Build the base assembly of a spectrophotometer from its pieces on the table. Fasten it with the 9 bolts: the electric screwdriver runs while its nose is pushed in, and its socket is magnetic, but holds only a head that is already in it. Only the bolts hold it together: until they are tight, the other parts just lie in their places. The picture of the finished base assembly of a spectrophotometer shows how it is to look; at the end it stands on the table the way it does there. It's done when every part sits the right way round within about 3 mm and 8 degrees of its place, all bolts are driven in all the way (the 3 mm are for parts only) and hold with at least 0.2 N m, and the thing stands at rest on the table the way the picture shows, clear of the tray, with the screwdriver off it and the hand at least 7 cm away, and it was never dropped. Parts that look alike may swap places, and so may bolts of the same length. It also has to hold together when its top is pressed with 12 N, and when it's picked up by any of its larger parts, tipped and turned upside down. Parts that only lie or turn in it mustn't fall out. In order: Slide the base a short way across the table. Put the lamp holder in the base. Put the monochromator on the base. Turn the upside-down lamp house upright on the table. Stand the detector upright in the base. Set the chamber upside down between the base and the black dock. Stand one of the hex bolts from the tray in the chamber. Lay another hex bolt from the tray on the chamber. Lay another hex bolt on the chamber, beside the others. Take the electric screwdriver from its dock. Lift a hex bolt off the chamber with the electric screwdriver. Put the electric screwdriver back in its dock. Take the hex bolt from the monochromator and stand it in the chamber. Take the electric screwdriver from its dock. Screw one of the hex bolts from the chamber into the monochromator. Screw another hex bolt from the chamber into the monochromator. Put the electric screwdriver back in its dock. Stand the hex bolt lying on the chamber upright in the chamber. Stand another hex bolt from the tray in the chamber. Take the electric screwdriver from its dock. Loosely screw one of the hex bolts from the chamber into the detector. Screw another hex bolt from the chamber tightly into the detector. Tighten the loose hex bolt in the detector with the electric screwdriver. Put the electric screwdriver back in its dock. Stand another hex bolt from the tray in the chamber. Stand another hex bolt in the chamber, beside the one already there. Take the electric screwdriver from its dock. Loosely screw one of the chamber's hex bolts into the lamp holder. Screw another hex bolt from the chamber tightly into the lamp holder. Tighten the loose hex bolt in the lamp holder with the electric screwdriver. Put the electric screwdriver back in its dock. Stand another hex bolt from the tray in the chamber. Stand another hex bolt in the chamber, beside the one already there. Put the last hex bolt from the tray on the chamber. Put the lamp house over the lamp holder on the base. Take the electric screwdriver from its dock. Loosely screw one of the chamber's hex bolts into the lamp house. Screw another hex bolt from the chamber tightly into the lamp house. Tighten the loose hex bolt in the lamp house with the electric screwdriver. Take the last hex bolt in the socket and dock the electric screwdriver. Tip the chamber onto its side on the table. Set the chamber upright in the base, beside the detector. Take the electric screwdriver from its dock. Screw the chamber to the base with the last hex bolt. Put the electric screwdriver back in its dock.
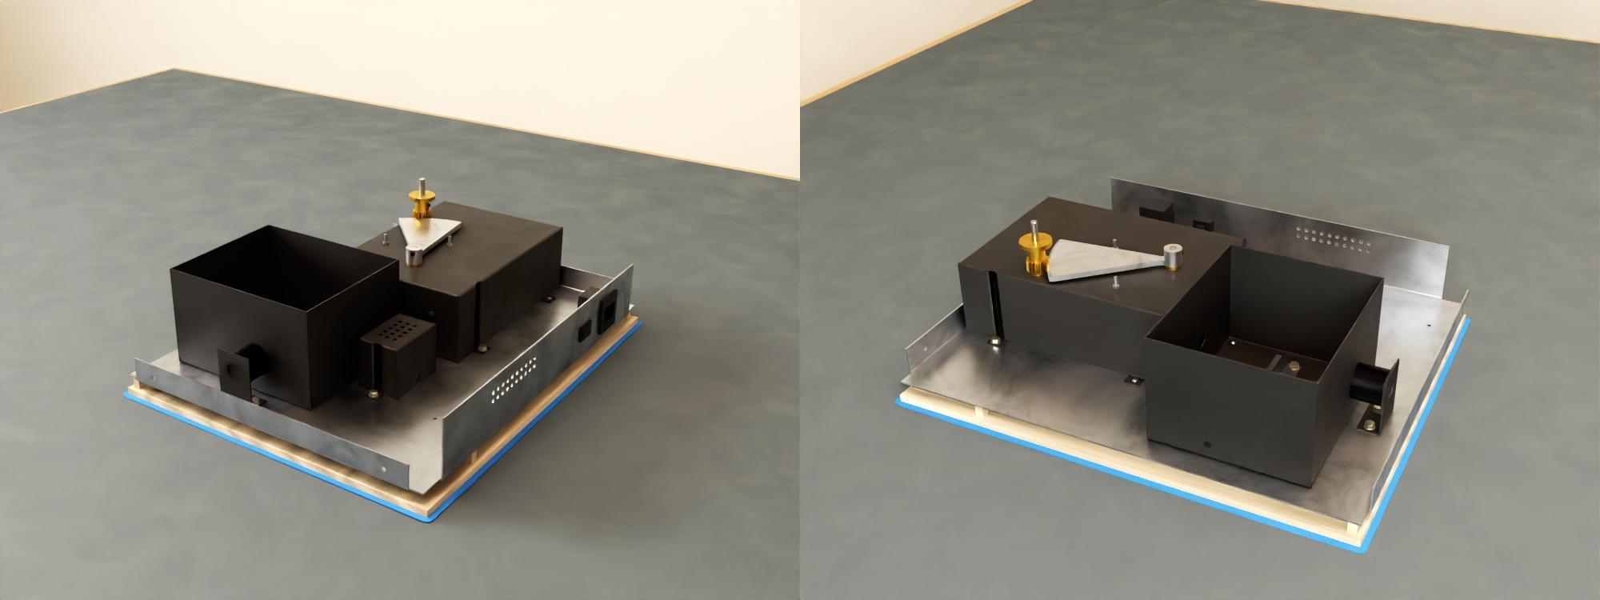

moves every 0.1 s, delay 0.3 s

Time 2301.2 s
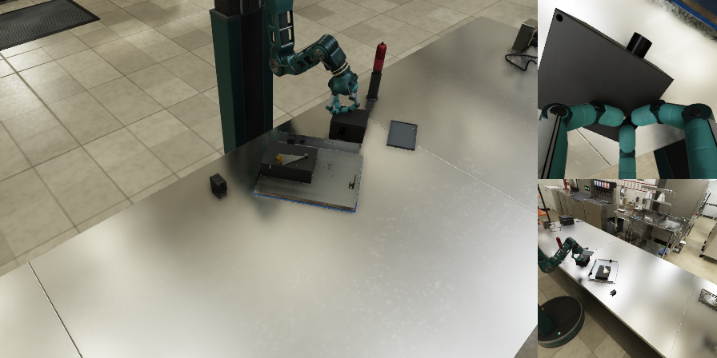C544 R562716559500600500405500532012t500486636i512507636m487507637e514695610

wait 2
R501497500t500498500i502501500m498501500
R502491500
R502485500t500498500
R501482500
R501485500
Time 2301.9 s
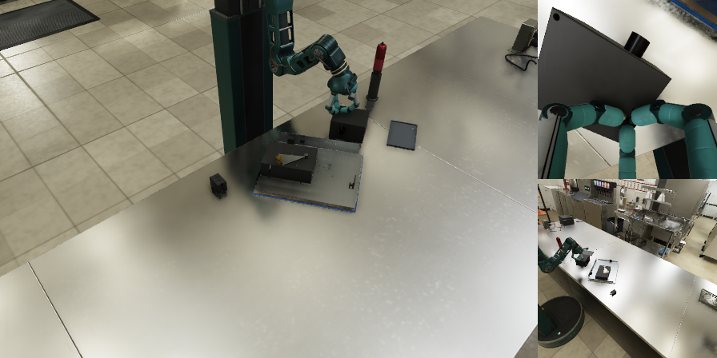C544 R562715559500600500405500532013t500485636i513508636m487508637e515695609

R500492500
hold
hold
hold
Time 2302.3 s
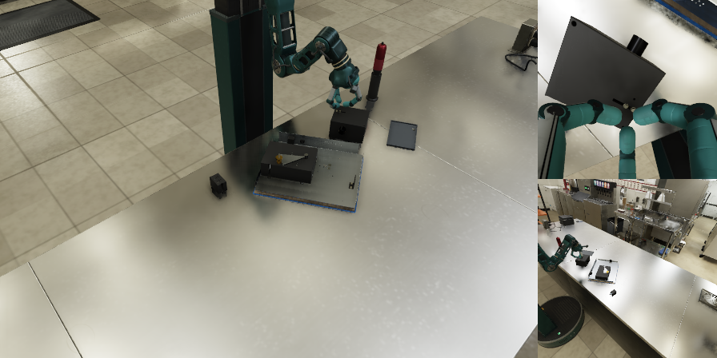C544 R562709559500600500405500532016t500484636i514508636m486508637e517694606

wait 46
R502500500499498500500
R506500499497492502500
R512500499493486504500
R517499499490480505500
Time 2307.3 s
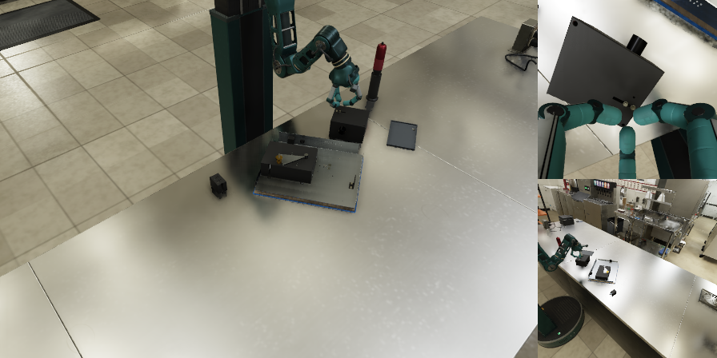C544 R562709559500600499405500531016t500484636i514508636m486508637e517694606

R519499499488475506500
R521500498487472507500
R523500498486470507500
R524500498486470507500
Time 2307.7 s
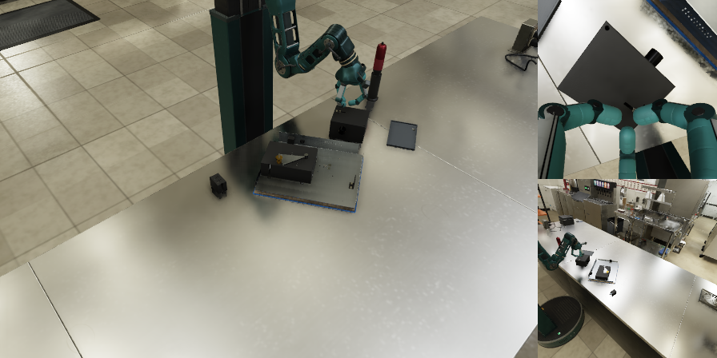C544 R569708558494599485400494504016t500484636i514508636m486508637e521693604

R524500498486470507500
R523500498486471507500
R523501499486471507500
R523501499486470507500
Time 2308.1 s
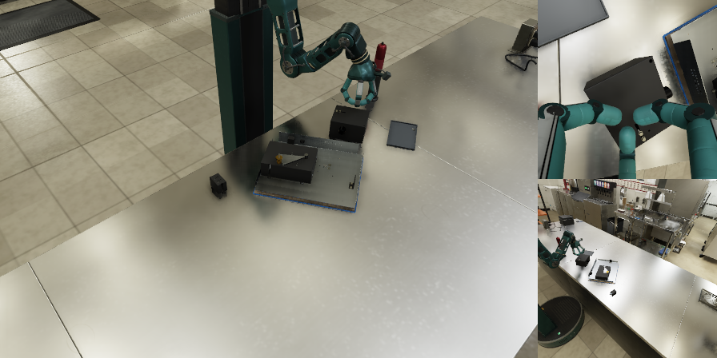C544 R579708556495592462409479463016t500484636i514508636m486508637e526692604

R522502498486470508500
R521503498486470508500
R520504498486470508500
R519504497486470507500
